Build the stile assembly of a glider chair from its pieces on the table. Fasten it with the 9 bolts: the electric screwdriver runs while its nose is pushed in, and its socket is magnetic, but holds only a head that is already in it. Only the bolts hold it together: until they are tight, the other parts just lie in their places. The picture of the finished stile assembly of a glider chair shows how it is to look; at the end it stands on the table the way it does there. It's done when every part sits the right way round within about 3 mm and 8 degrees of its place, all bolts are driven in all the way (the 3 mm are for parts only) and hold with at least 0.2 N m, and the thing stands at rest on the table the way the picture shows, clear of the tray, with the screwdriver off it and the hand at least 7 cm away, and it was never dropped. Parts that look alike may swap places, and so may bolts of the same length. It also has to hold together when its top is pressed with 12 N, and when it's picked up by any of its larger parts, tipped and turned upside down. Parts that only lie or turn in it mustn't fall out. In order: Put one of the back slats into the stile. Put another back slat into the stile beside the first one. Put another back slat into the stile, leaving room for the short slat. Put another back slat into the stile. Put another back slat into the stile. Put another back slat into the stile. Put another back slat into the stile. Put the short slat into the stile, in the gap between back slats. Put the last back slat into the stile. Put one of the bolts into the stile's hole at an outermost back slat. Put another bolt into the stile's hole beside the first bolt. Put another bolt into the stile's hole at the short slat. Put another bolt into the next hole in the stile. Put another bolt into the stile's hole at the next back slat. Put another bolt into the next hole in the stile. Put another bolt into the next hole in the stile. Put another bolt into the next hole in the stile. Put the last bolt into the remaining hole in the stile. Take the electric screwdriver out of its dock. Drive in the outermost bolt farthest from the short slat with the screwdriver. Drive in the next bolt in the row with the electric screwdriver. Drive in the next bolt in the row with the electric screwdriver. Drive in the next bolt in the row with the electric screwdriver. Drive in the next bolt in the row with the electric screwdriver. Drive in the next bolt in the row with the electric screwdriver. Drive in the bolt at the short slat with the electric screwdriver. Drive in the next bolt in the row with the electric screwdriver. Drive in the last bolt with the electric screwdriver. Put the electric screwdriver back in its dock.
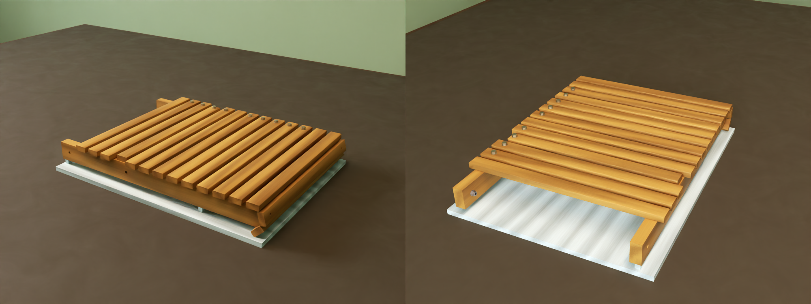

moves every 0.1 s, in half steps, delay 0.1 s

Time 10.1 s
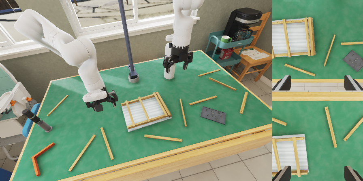C546 R453630342501600500402501479085e391540389 L548609383500600501598499522086e572526458

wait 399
R500502500500500500492
R496510499500498500500
R490522497500496500484
R483536495500494500500
R478548496500492500493
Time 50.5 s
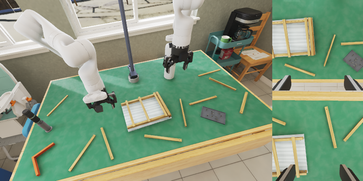C546 R452632342501600500403501477068e390540389 L548609383500600501598499522086e572526458

R471564494500492500500
R467576493500490500493
R461580491500488500500
R463582492500486500493
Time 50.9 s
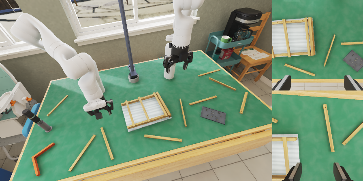C546 R446645341500600500404500471052e386543386 L548609383500600501598499522086e572526458

R460582493498486499500
R462580493498486499496
R463578492498488499500
R467574493500488500500
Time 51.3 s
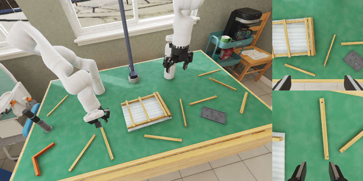C546 R439662339501600500408500462040e381548380 L548609383500600501598500522086e572526458

R471564492500490500500
R477550491500492500500
R485536496
R490522497498498499500
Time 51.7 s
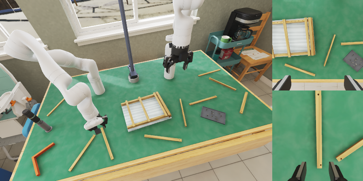C546 R432676337501600500411501455040e377554374 L548609383500600501598499522086e572526458

R496508499498498499500
hold
hold
hold
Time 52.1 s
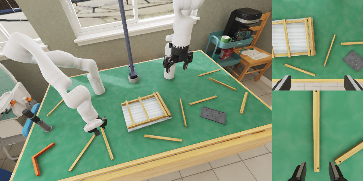C546 R431679337501600500411501454040e376555373 L548609383500600501598499522086e572526458

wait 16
R500500500500500500497
R503504497
R504512493500500500494
R508522488
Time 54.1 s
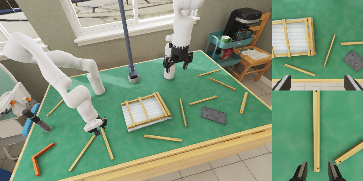C546 R431679337501600500411501454037e376555373 L548609383500600501598499522086e572526458

R511528482
R515536475
R516546471
R515550475
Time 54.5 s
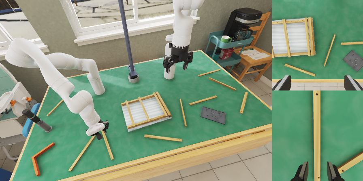C546 R434685333501600500411501454033e378560368 L548609383500600501598499522086e572526458

R514548479
R506538485
R505530491
R502518494
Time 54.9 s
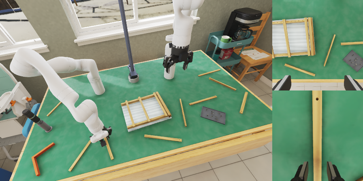C546 R436695329501600500411501454033e382567361 L548609383500600501598499522086e572526458

R502512499
R500506500
hold
hold
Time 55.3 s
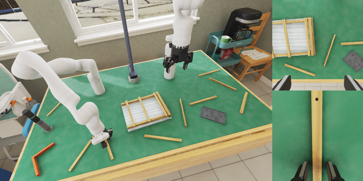C546 R437697328501600500411501454033e383569359 L548609383500600501598499522086e572526458

R501498498500500500467
hold
hold
hold
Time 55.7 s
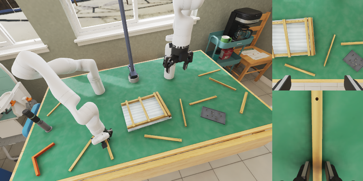C546 R437697328501600500411501454016e383569359 L548609383500600501598499522086e572526458

hold
hold
hold
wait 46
L500500500500500500494
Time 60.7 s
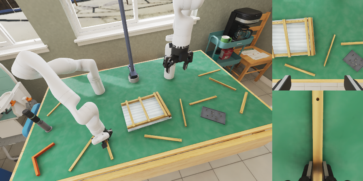C546 R437697328501600500411501454014e383569359 L548609383500600501598499522086e572526458

R500494500 L496500499499496504500
R500486500 L492502498500490508489
R500474500 L486504498499482516500
R501468502501504498500 L478506498498474522494
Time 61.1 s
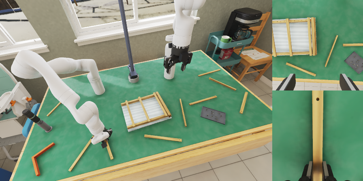C546 R437695328501600500411501454014e382568360 L547610383496600501596503526075e572526458

R507460506501512496500 L470506496499464531500
R510456509504522493500 L462508495502456538495
R515458513505532489500 L460510495504452543500
R518466516508542486500 L455508496505452547495
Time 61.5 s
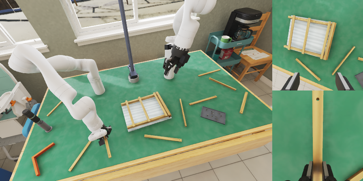C546 R438687329505600501407505464014e381564364 L540612382474596497582524551062e573526462

R524474519511552484500 L458510494510452551500
R527480522514560481500 L455512496514452552494
R528482525516564480500 L456510494519454551500
R524482524518564480500 L456508494521458552495
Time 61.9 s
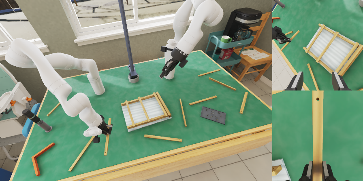C546 R443682334517598504402517504014e378560368 L531614381445583490548541577051e574525465

R527480522520564481500 L456508494524460553500
R527480520522564481500 L456510494528462554494
R529482521526562480500 L458510494530466554500
R527484520528560481500 L460510495532470555500
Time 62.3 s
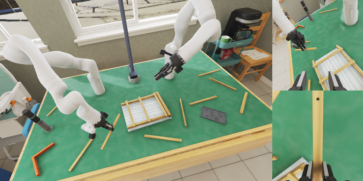C546 R449678338532594507417525550014e374557372 L522616380422560485509535593039e579527460

R527482520532560482500 L459508497535476554500
R529482521534560483500 L459506497535478552500
R531482523536558483500 L464504496531484546500
R529482523537556486500 L472504496526488539503
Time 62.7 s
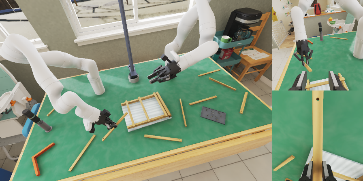C546 R456674343547587510450517585014e370557374 L513618379407533481483509598039e589532448

R529482523540554484500 L482504499519492528503
R529482521542552485500 L485502502513494520503
R529482521546552486500 L491502502507496512495
R529480521548550487500
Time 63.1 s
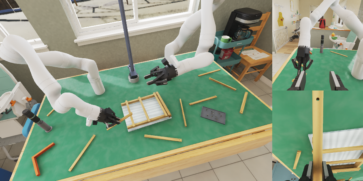C546 R462670347561578514488492599014e366558375 L509618378404517479478493597042e597538438

R527480520548548487500
R525480522549546487500
R526482526551544488500
R527482522553542488500
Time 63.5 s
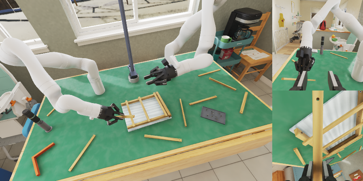C546 R468665352572567516520457588014e362560375 L509618379404516479477493597037e598539437

R529480523555538489500
R529478523557538489500
R527480522559536490500
R527480522559534490500
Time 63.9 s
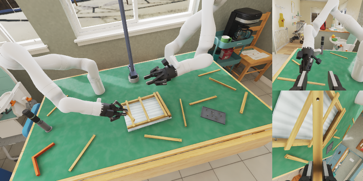C546 R474661357582554519537425555014e359564373 L509618379404516479477493597037e598539437

R527480522561530490500
R528478525561528490500
R529480523563526491500
R526482524565524490500
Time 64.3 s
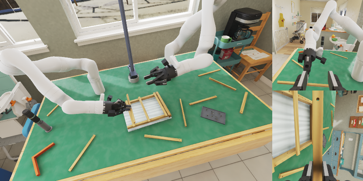C546 R480657361589540521539408508014e357569369 L509618379404516479477493597037e598539437

R526482524565520490500
R526480524565518491500
R527478522567516492500
R527480522567514492500
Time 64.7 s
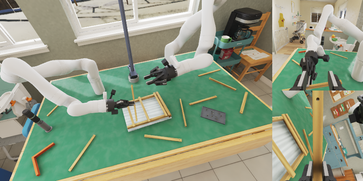C546 R485653366595523523531414459014e356577364 L509618379404516479477493597037e598539437

R527480522567510492500
R529480523567508492500
R527480522569504493500
R529480523569502493500
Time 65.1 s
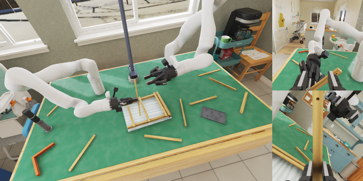C546 R491648371597506523522444421014e357586358 L509618379404516479477493597037e598539437

R527480520567500492500
R525480522565498491500e513560470
R520482518556496493500
R516484515545496494500
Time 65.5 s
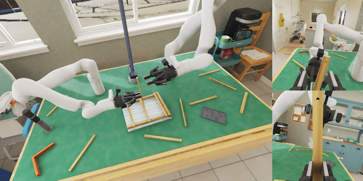C546 R497644375597490523521486403014e361597352 L509618379404516479477493597037e598539437

R512490510532498497500
R508494509521498498500
R503496503511498497500
R501498502
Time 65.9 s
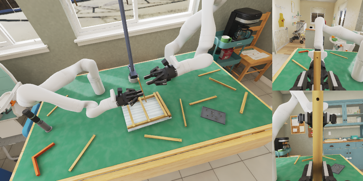C546 R499642377596483522523507403014e363604349 L509618379404516479477493597037e598539437

hold
hold
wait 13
L500500500500500500495
L498500499
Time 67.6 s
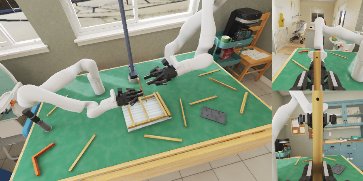C546 R499642378596482522523507403014e364605348 L509618379404516479477493597037e598539437

L494500498500500500490
L488500499
L484502498
L480502496
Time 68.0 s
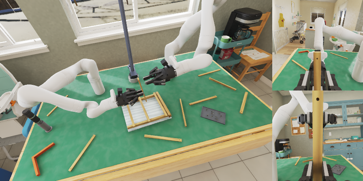C546 R499642378596482522523507403014e364605348 L508618378404516479477493597027e598539437

L481502495
L481502495
L481502495
L485502496
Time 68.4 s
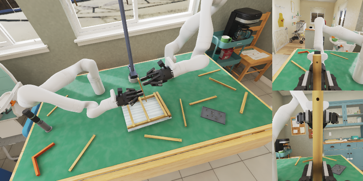C546 R499642378596482522523507403014e364605348 L503619377404516479478493597027e597540434

L490502497
L494502500
L496500499
L498500499
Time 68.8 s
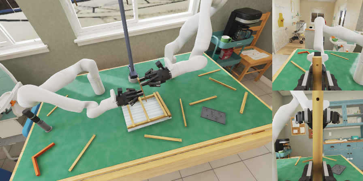C546 R499642378596482522523507403014e364605348 L501619377404516479477493597027e596540433

hold
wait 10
L500500500500500500474
hold
hold
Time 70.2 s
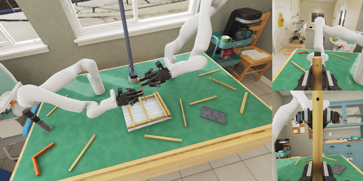C546 R499642378596482522523507403014e364605348 L501619377404516479477493597027e596540433

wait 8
R501500498502500501500
hold
hold
R500500500
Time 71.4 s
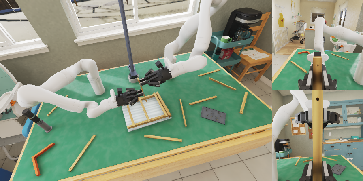C546 R499642377596482522523507403014e364605348 L501619376404516479477493597015e596540433

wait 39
R500500500500500500523
hold
hold
R500500500
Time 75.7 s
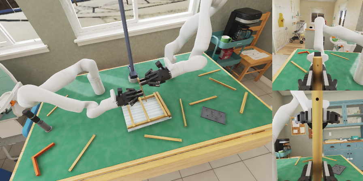C546 R499642377596482522523507403027e364605348 L501619377404516479477493597015e596540433

hold
R496500499
R490502497 L504500499
R479506494499500502500 L506500502
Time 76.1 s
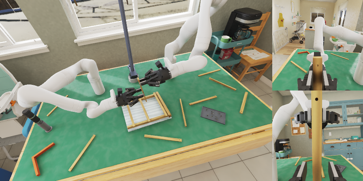C546 R499642377596482522523507403038e363605348 L501619377404516479477493597015e596540433

R469508491 L510502503499500498500
R456510485496500505500 L505510505495502490500
R446514478491500510500 L502520509488506482500
R437518467483500516500e464428546 L492532512482510474500
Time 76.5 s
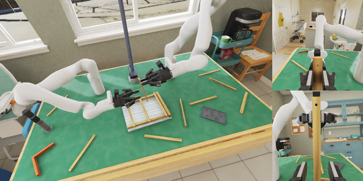C546 R493644376596484522523507403038e359602351 L503620377404519479477495597015e596539435

R432524460479500523500 L486546513477512464500
R429528449473500530500 L475558516471518454500
R429530444469498535500 L467568520467522447500
R426532439467496536500 L465572521466526445500
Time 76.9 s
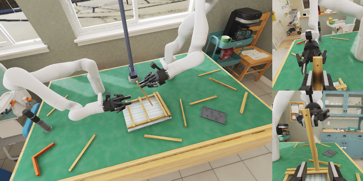C546 R479648367598502522522496403038e353584362 L500629380409538483488515598015e588536437

R424532439467494536500 L465572519468530443500
R427530442469492535500 L468566518473532449500
R438524447474492532500 L470556516478530454500
R445520453477492531504 L473550513480528459500
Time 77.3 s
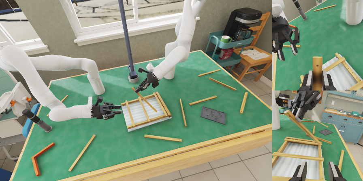C546 R463655355593532521528480406038e358565373 L492644384426566490519536591015e576533439

R448520456477490529500 L475548514484528462500
R449522460478490527500 L479550515487530465500
R449524460480490526496 L479548515487532465500
R447522460480490527500 L477548514489532466500
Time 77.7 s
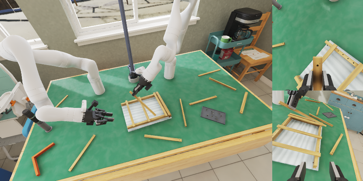C546 R451659346583553520538472412042e365556377 L487655387444583494548538579015e563533437

R446520457480490527500 L475548516491534464500
R444520455479488529500 L475552516494536463500
R436522446478484533500 L472556517494540461500
R430524440476482539500e538488498 L470564516498544458500
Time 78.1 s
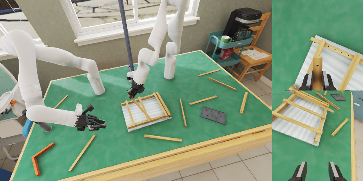C546 R439664337569570516550469419039e371552379 L482665389465594500574528561015e547536433

R420526438476480541500 L472558517498542462500
R419530442478478541504 L477548516501534469500
R419530440480478542500 L484534512500524477500
R423530436482478543500 L491526510502518484500
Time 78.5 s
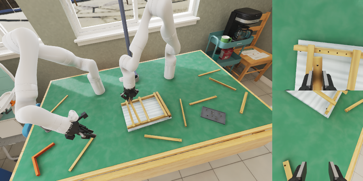C546 R423670325545588511569473433039e378550378 L476676392491599504593507536015e527544428

R426530437484478541500
R430528445487478540500 L501506502501502498500
R440524454488480536497
R452520463490484528500
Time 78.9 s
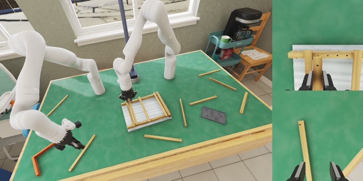C546 R407675312517598505584488448043e387552373 L475679393498600506596500529015e521548427

R464516473494488521500
R475512485496492515500
R490506493
hold
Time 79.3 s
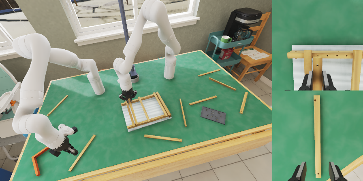C546 R399678306501600501590499456040e392554371 L475679394498600506596500529015e522548427

hold
hold
hold
hold
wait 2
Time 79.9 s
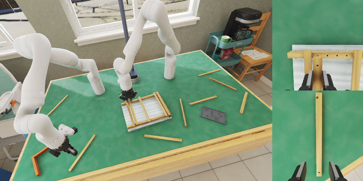C546 R398679306500600500590500457040e393554371 L475679394498600506596500529015e522548427

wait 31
R502502501500500500497
R503508505 L498502499
R505514510500500500495 L498504501
R510524517 L499508504
R513532520 L499512504e490502505
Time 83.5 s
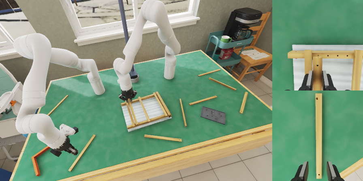C546 R399680307500600501590500456033e393554371 L474680394498600506596500529015e521548427

R516544525 L498514506
R516548525500498500500 L498514506
R516548525 L499512504
R511540520 L501512502
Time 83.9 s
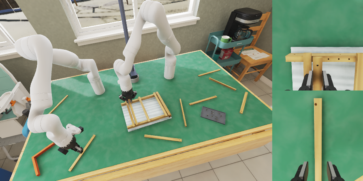C546 R402689312500600501590500457033e395555369 L474682395498600506596500529015e519549427

R507532512 L501510502
R505524505 L501508502
R501516502 L500506500
R499510502
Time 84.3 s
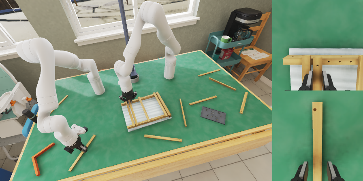C546 R404696315500600501590500457033e396557367 L474685395498600505596500529015e519550426

L500502500
hold
R498500499500500500467
L500502500
